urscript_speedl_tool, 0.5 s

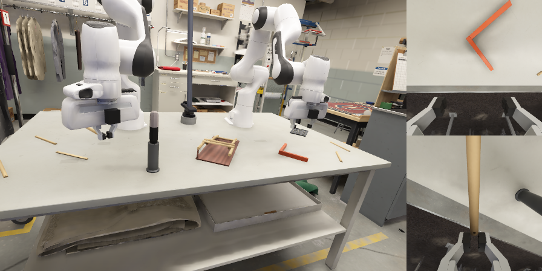R -252 232 584, 0 100 0, 64 0 76, 10. L 454 236 913, 0 100 0, 94 0 35, 80. Camera 406, 3 33 94, 100 -10 0

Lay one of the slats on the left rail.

speedl(in_tool([-0.018, 0.079, -0.190, 0.00, -0.01, -0.07]), a=5) # right
rq_move(231) # right
speedl(in_tool([0.000, 0.000, 0.000, 0.00, 0.00, 0.00]), a=5) # left
rq_move(0) # left
